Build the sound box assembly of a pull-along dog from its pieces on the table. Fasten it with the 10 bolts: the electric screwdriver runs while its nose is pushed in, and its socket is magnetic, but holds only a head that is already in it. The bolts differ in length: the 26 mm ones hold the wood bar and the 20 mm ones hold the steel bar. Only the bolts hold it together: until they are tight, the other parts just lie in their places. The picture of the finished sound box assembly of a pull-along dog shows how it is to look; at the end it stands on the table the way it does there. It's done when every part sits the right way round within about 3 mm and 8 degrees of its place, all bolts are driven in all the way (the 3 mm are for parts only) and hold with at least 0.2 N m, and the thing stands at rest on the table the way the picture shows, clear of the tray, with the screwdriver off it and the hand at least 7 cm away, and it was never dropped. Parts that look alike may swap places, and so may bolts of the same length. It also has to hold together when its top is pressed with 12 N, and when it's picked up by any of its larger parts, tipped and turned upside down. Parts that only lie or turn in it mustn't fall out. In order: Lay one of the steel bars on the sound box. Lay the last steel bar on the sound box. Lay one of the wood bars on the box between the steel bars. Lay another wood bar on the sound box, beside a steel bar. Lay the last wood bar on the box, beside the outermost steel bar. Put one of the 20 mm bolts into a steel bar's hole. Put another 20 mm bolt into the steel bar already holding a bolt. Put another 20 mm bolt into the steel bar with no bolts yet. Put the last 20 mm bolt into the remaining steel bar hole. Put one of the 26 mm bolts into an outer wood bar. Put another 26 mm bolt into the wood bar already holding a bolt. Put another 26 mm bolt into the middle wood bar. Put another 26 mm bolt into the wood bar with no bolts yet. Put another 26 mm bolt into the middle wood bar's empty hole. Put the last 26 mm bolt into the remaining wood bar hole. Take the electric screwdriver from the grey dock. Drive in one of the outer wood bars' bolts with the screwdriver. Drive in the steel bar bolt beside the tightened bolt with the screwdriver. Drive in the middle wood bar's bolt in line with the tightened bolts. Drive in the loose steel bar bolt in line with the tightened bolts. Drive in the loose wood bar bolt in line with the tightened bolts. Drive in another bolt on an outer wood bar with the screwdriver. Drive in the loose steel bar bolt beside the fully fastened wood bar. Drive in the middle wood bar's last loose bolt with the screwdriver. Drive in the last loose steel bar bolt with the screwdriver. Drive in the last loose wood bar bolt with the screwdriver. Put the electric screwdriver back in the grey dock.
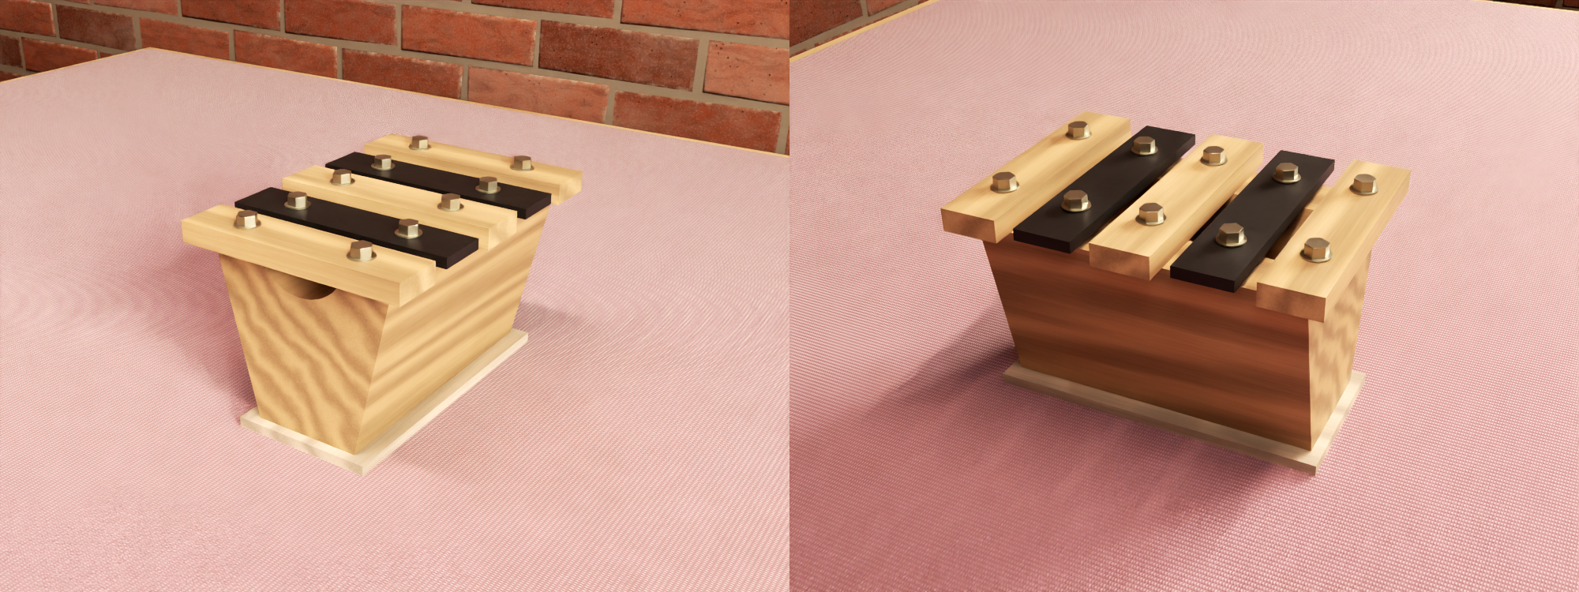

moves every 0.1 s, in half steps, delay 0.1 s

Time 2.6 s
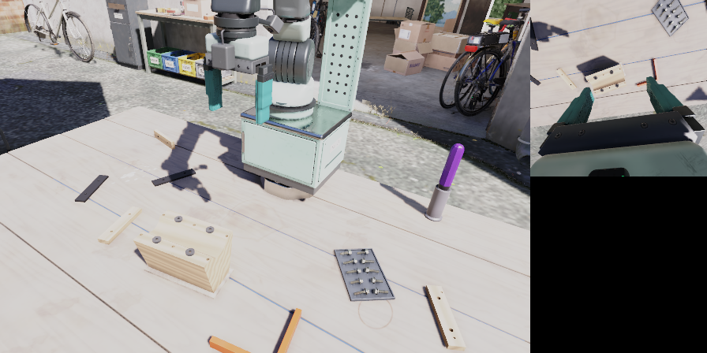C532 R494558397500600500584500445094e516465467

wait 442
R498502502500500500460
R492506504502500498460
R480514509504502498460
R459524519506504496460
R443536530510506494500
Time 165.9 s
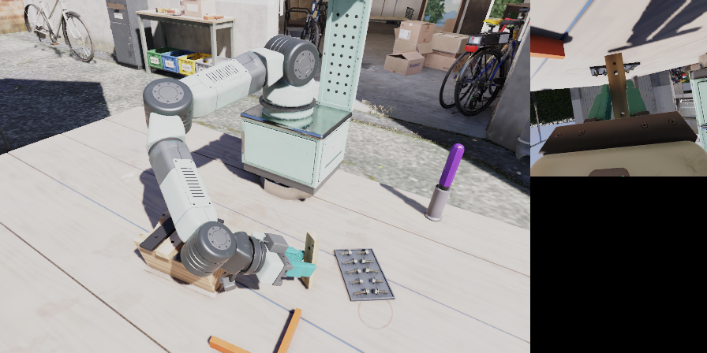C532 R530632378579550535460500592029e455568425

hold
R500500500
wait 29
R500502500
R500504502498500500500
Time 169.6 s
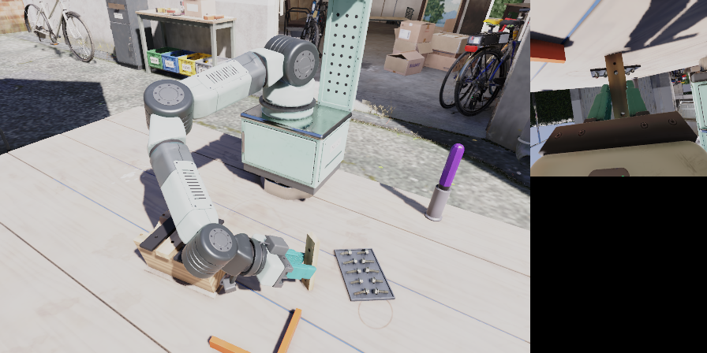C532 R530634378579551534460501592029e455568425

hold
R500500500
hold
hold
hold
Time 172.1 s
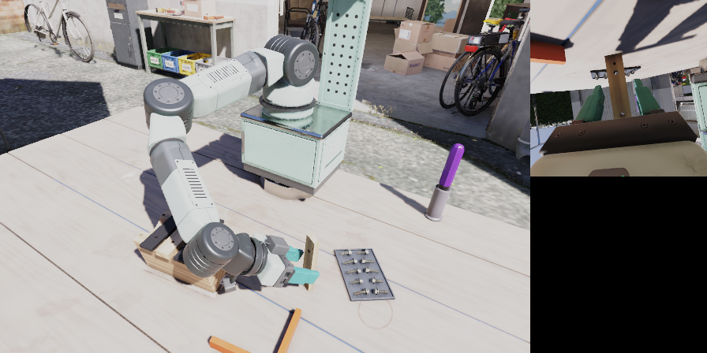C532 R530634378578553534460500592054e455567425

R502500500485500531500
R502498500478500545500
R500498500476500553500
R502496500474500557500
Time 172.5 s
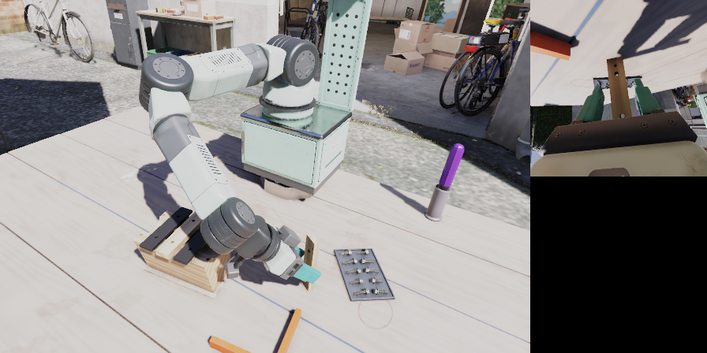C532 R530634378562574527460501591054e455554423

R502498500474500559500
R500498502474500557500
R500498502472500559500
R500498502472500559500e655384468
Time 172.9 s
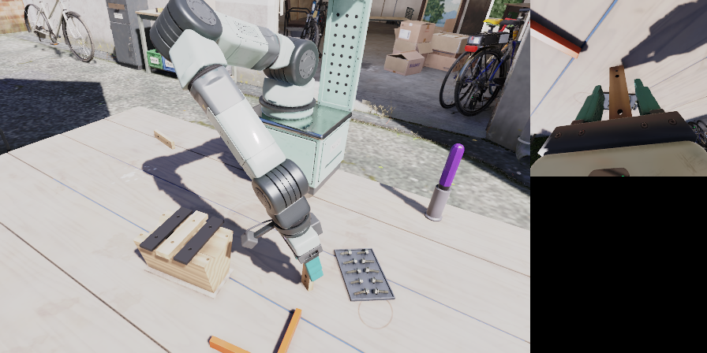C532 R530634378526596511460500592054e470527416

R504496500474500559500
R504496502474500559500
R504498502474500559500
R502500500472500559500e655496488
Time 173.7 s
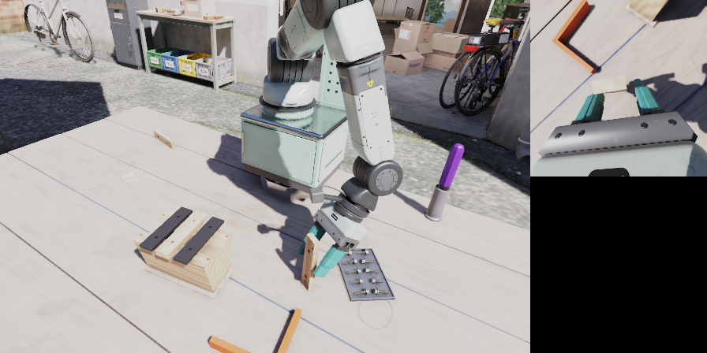C532 R532633379447581476460501592054e533509407

R502504500474500561500
R502504502474500561500
R502502502474502559500
R502502502476500553500
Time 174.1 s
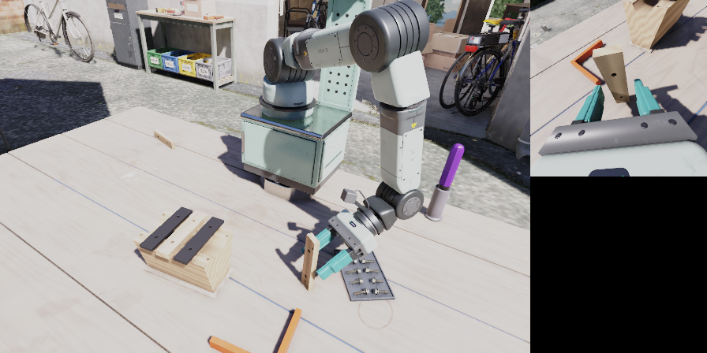C532 R532634379419546464459500591054e557525406

R502502502480500545500
R502502502485500531500
R502502502491500520500
R500502502496500510500
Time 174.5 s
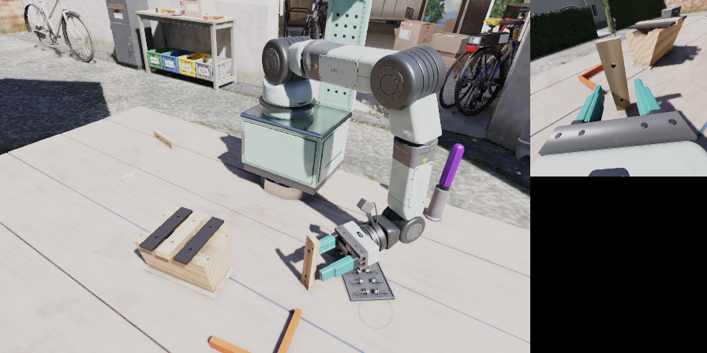C532 R532634379410517460460500592054e571543408

hold
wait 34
R500500500500500500466
hold
hold
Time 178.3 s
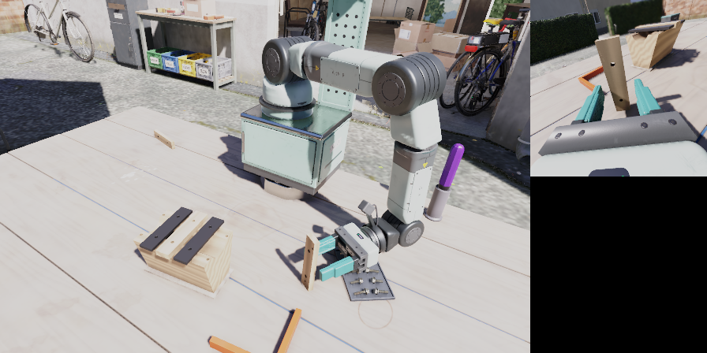C532 R533634379409514460460500592054e572546409

hold
hold
hold
hold
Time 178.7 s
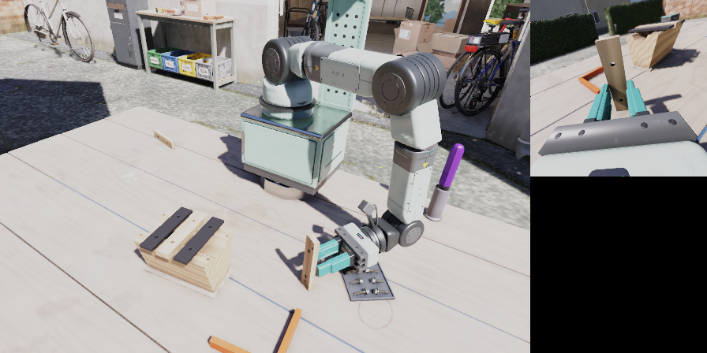C532 R533634379409514460460500592029e572546409

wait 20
R500496500
R498490500
R494480502502498494500
R486472503507498486500
R474468503513494472500
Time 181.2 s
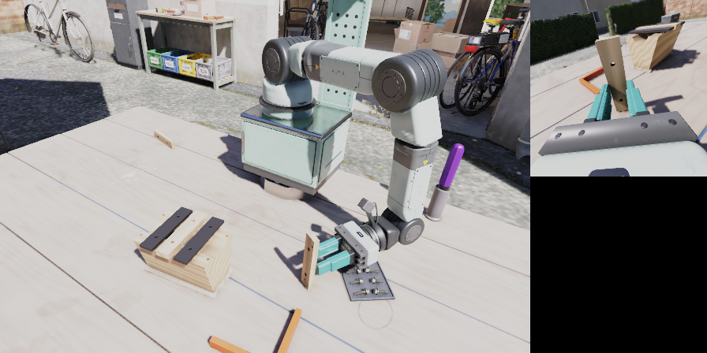C532 R532633379410515460459500591029e571543409

R464470503519492463500
R452470506526490451500e398368496
R446472508530488445500
R440474510534488443500
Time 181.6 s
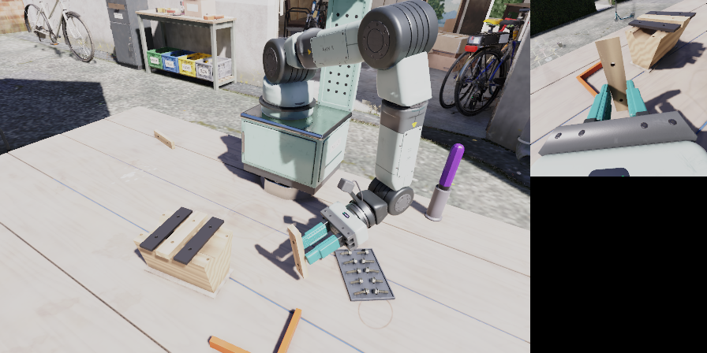C532 R525626380419542458454500589029e558521408

R440476510536486443500
R442476510538486443500
R446474512538488445500
R456478510534490453500
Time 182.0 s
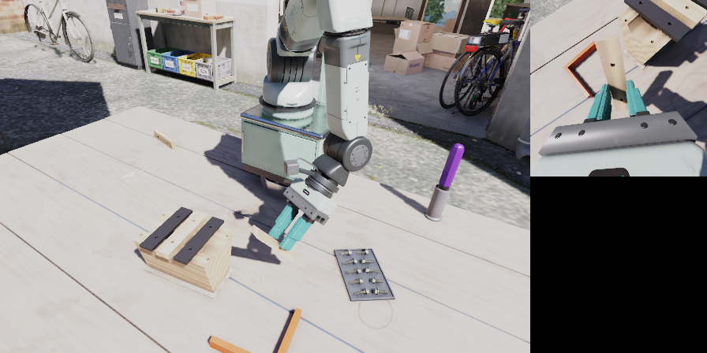C532 R513621382448579467446499584029e529496416

R462482507529490461500
R466486505525490467500e397484534
R460484505523490469500
R452484506523488469500
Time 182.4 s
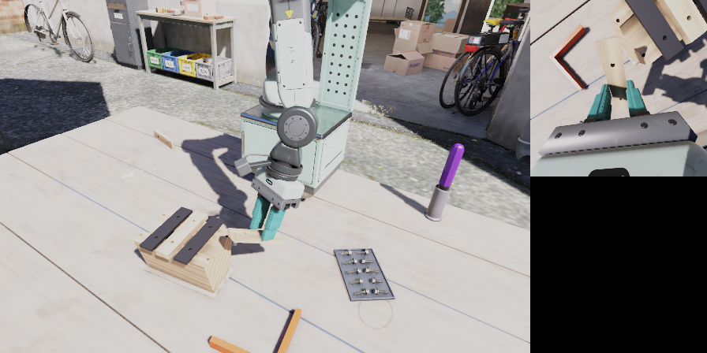C532 R504617384476596483440499580029e509486426

R444482508525486471500
R427480513521482477500
R415478517515478485500
R403482522508474492500
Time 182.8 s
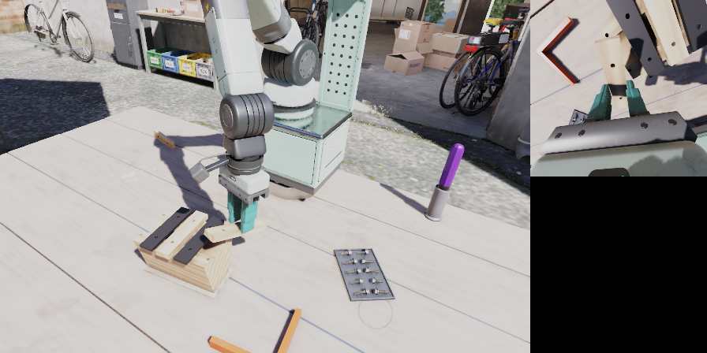C532 R493613386497600497432500573029e481490436

R399486524506474494500
R393492524508474494500
R393498524510474494500
R397506522510474494500
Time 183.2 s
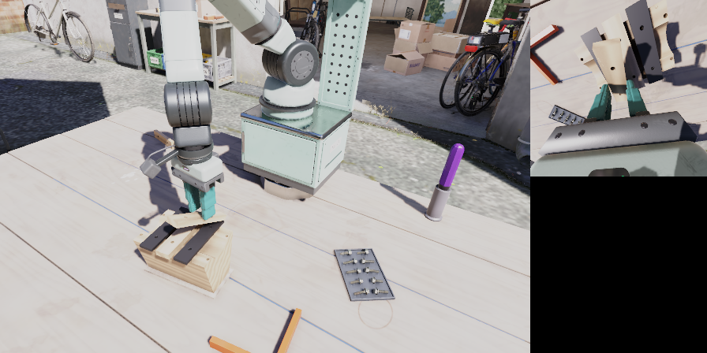C532 R472610391503600503420500560029e465494447

R403512520508476496500
R417522519508478496500
R437526516506484498500
R460530511506490498500
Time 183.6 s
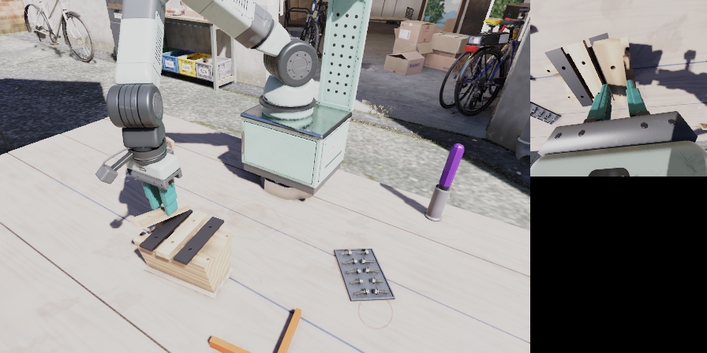C532 R452612396505599510411500545029e455502453

R480526505502494500500
R492520502
R498512500
hold
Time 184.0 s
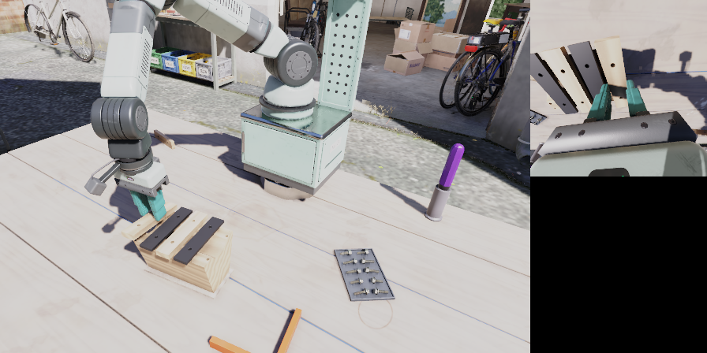C532 R446617398506599512409500541029e451507453

hold
hold
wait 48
R500502500504500500500
R502504500510500498500
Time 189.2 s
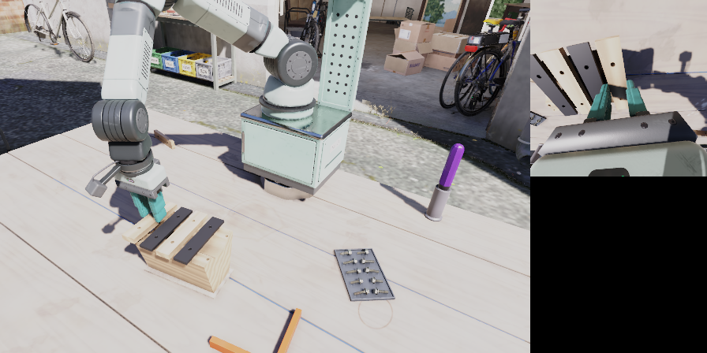C532 R447618398505599512409500541029e451507452

R502506500510500498500
R500506500506500498500
R500506500502500500500
R500504500
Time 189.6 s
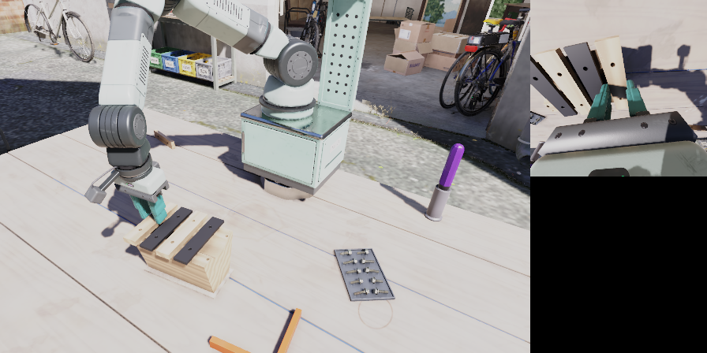C532 R447619398507598518409499541029e451510450

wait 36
R500500500
hold
R500498500
R500494500
R502492500
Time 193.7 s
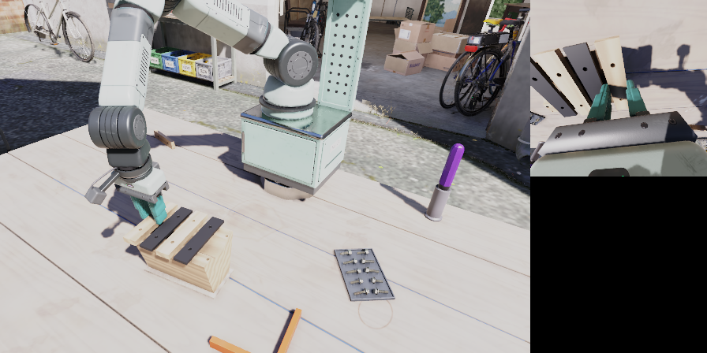C532 R447619398506598518409499541029e451510450

R502488500
R506482498
R514474495
R530470489
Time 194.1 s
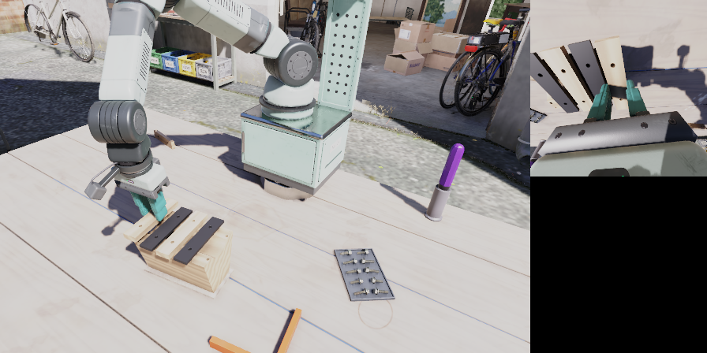C532 R448616397506598518409499541029e452508450

R551472478
R571478467502500500500
R587488461
R595496461
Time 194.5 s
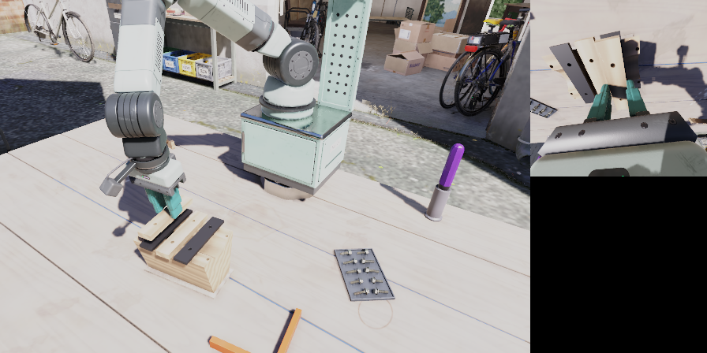C532 R459611392506598519409498541029e456504447

R597504462
R589510463500500498500
R573518469502500498500e520520459
R557524476
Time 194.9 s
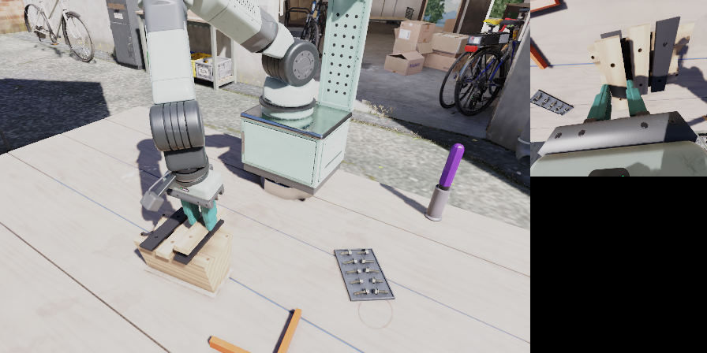C532 R478612384507598519409498541029e463504437

R533526485
R516524493
R504518498
R500512498
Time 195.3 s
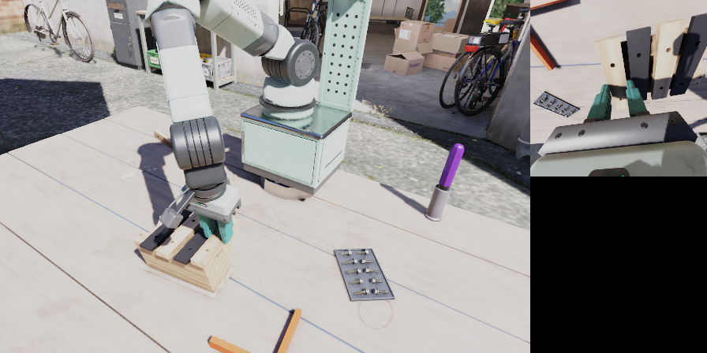C532 R484617381507598520409498541029e465508431

hold
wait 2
R500500502
hold
R500500500
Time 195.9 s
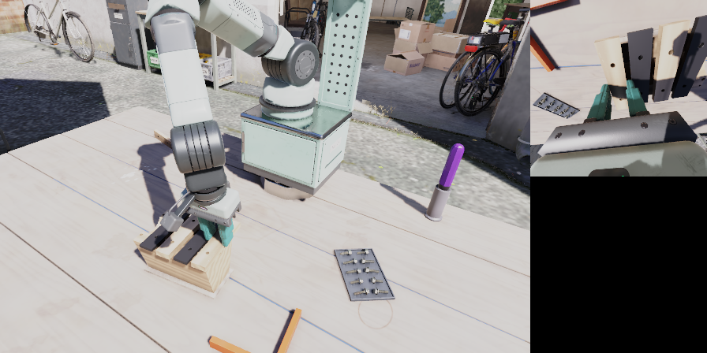C532 R484618381507598520409498541029e465509430

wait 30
R500502500
R500506500
R500508500
R498506500
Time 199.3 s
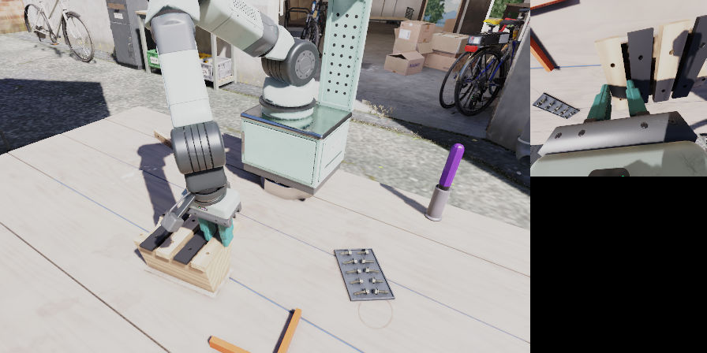C532 R484619381507598520409498541029e465510430

R500504500
R500502500
R500502500
hold
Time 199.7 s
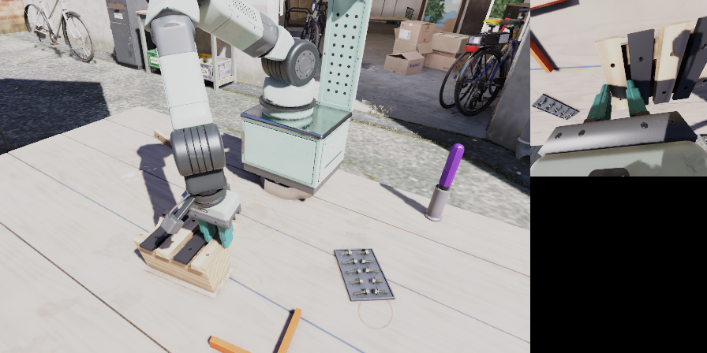C532 R484619381507598520409498541029e465510430

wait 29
R500500500
R500498500
hold
R500498500500500500514
R500500500500500500505
hold
hold
hold
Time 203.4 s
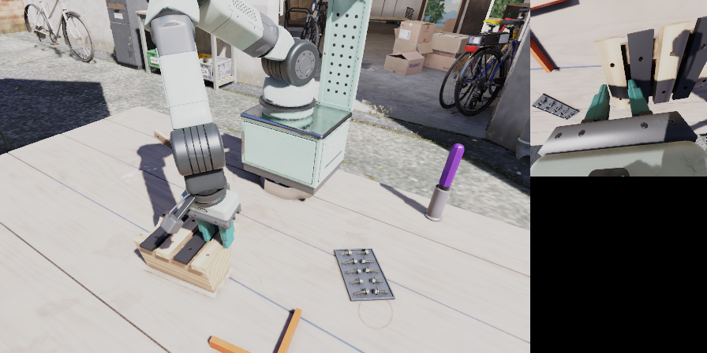C532 R484619381507598520409498541034e465510430

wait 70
R500496500
R500490500
R496482502500502500500
R492474506500504500500
R475472515498510500500
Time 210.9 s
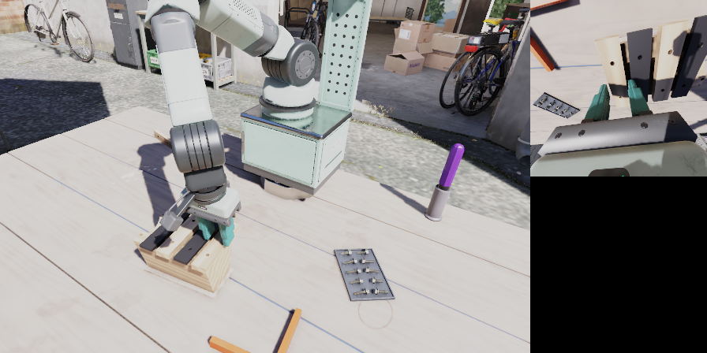C532 R484617381507598520409498541034e465508431

R459478527498516500500
R439486540498522502500
R428496551498526502500
R420502559498530502500
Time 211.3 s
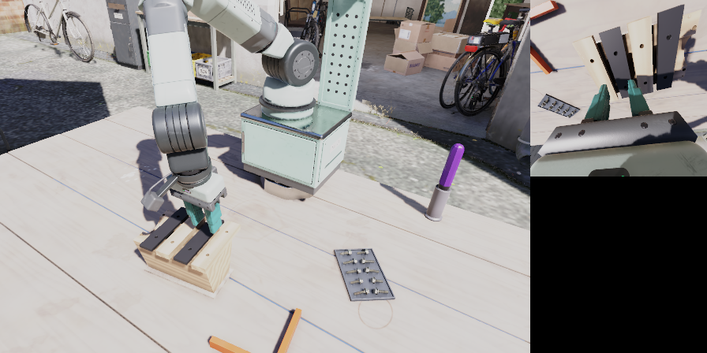C532 R476613386508598518414498550034e462504439

R416504565496534502500
R420504565496532502500
R424506567498530502500
R427508573498530502500
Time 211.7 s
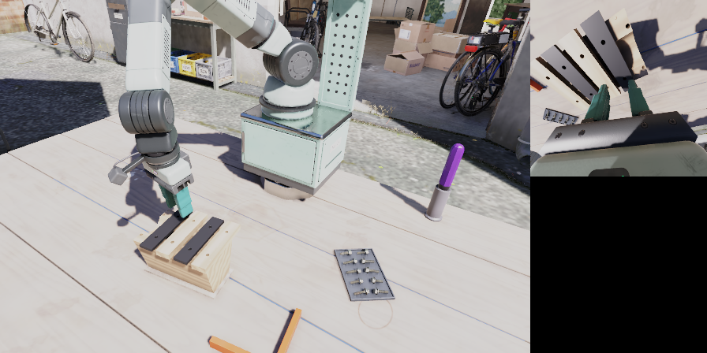C532 R460613399510599513427499569034e457500451

R429508575498532502500
R433510578498532502500
R435512578498530502500
R435512582498530504500
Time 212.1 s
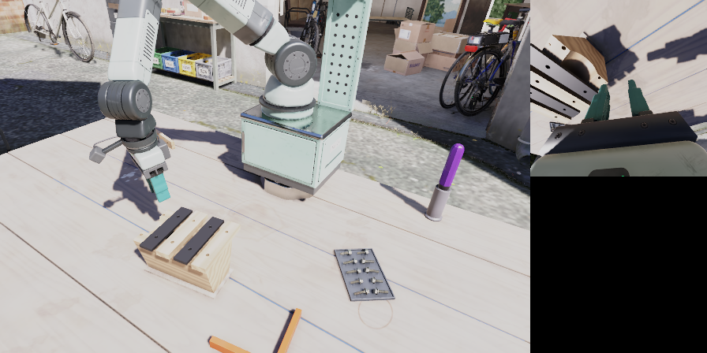C532 R445615415512599509444499583034e453498464

R439512582500530504500
R441512588500530502500
R443512588500530502500
R449512588498528504500
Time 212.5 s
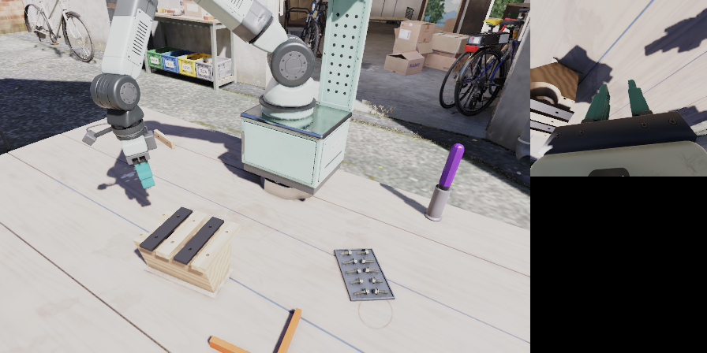C532 R432618433511599505464499593034e451497476

R453510590498530504500
R455512594500530504500
R457514594500530504500
R461516595500528502500
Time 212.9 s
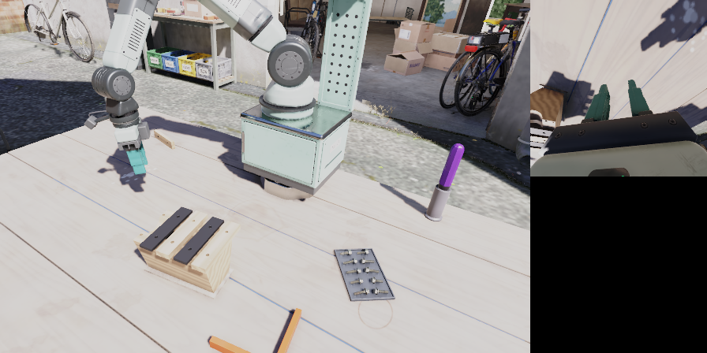C532 R423620452510599502485499599034e450497488

R460516597500528502500
R464516599500530504500
R468516601500530504500
R472514599502530504500
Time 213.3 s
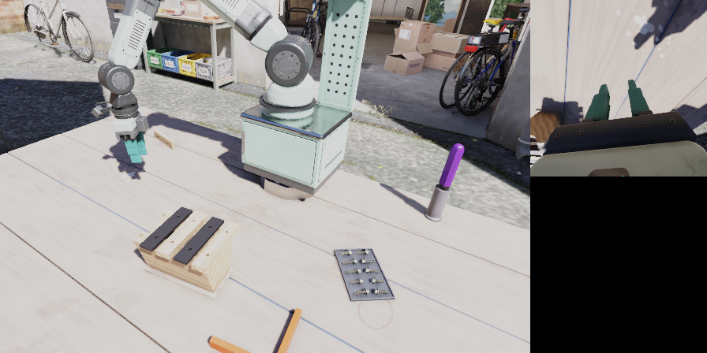C532 R415623472508600500505500600034e450499500

R476514601502530504500
R480516599502530504500
R482518599500528502500
R484518601500530502500
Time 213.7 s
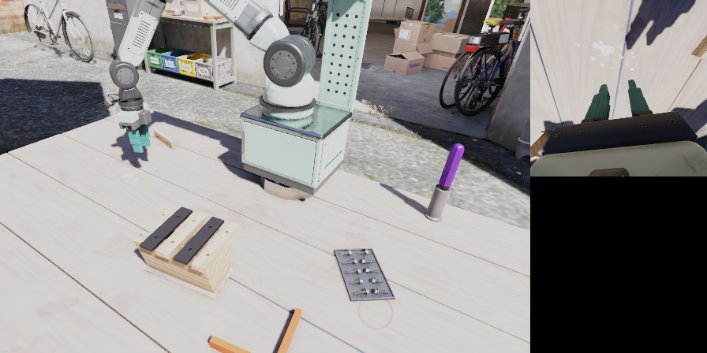C532 R410626492505600499527499596034e451501510

R486516602502530504500
R488516600502528504500
R494520604502530504500
R500522604502530502500
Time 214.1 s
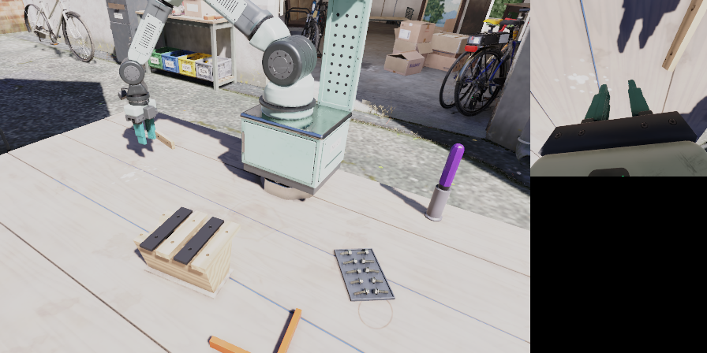C532 R408630514503600499546500589034e453505521

R502522602502530502500
R504522600502528502500
R507520592502528504500
R507520576502522502500
